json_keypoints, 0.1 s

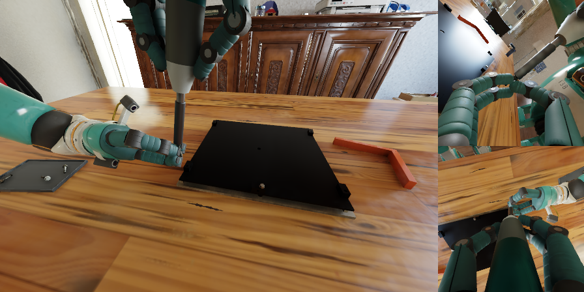R 387 19 990, 7 21 -98, 41 88 21, 24, tips 0 -22 145, 12 19 146, -12 18 146. L 387 38 868, -30 -95 -3, -66 18 73, 0, tips 0 6 129, 12 -5 130, -12 -3 130. Base. Camera 194 -6 1003, 84 -6 -54, -7 -100 0
{"right": {"points": [378.9, -5.9, 1107.5, 377.8, -0.5, 985.6, 395.8, 38.1, 995.0], "thumb": [0.0, -21.9, 145.0], "index": [11.5, 19.3, 146.3], "middle": [-11.5, 18.4, 146.5]}, "left": {"points": [422.9, 152.7, 871.6, 380.8, 40.0, 875.0, 393.9, 36.4, 860.4], "thumb": [0.0, 6.3, 129.2], "index": [11.5, -4.9, 130.2], "middle": [-11.5, -3.4, 129.6]}, "base": [0.0, 0.0, 0.000]}

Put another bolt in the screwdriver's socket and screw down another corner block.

{"right": {"points": [381.5, 3.2, 1110.0, 380.0, 10.9, 989.4, 396.1, 34.4, 994.1], "thumb": [0.0, 1.8, 134.1], "index": [11.5, 0.9, 139.4], "middle": [-11.5, 1.4, 139.6]}, "left": {"points": [423.0, 152.7, 872.2, 380.9, 39.9, 875.5, 394.1, 36.3, 860.9], "thumb": [0.0, 5.1, 128.9], "index": [11.5, -1.4, 127.9], "middle": [-11.5, -2.9, 128.7]}}
